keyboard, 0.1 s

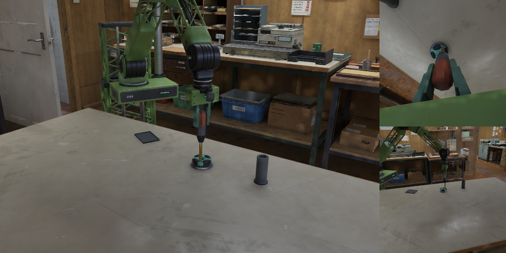R 42 430 1152, -1 100 1, -85 -1 -53, 31. Base. Camera 599, 0 35 94, 100 0 0

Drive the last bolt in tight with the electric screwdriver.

> x31
